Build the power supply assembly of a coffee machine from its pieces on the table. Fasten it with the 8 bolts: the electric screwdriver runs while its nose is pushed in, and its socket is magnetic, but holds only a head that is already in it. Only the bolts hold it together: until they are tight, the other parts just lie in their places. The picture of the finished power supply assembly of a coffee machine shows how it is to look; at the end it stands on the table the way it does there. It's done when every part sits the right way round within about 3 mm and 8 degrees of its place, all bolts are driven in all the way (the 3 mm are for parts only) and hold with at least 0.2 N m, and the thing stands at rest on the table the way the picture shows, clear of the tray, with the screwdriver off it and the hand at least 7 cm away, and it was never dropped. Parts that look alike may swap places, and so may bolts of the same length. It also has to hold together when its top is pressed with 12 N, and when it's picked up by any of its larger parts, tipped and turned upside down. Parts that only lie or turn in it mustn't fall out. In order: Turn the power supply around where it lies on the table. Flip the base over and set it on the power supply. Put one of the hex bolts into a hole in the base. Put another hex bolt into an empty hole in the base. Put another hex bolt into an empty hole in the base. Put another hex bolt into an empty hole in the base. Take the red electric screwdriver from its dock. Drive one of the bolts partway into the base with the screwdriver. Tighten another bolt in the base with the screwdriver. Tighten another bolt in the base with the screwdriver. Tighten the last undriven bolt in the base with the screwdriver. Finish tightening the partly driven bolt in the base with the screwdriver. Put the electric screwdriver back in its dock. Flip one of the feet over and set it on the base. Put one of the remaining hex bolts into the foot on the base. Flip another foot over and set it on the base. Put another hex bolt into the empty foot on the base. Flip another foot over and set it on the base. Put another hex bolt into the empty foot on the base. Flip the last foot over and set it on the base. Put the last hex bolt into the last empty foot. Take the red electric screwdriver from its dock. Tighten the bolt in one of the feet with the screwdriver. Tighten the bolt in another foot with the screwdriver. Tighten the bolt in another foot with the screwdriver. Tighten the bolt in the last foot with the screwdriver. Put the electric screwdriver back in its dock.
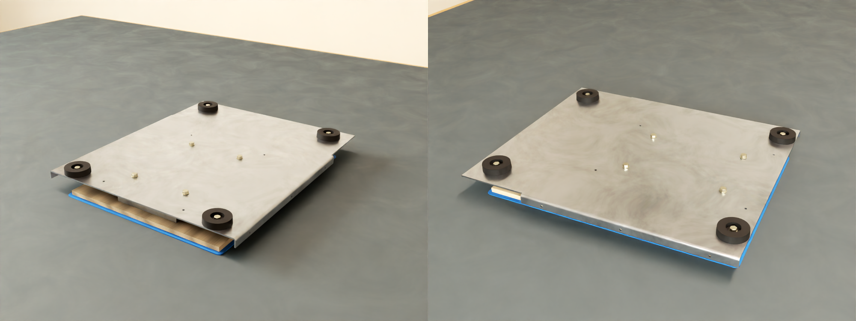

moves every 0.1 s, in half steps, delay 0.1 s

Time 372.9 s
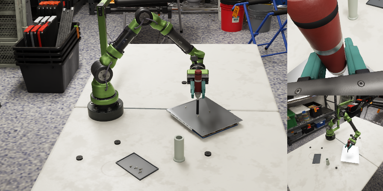C528 R549718652492544411400500509034e494643704

R502504501500498500500
R501504502
hold
R500502500
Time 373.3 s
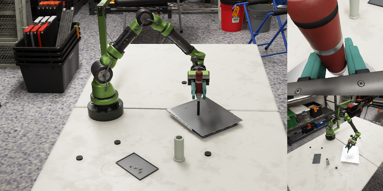C528 R550719652493544410400500508034e495644704

R500502500
R500502500
R501502502
R501502504
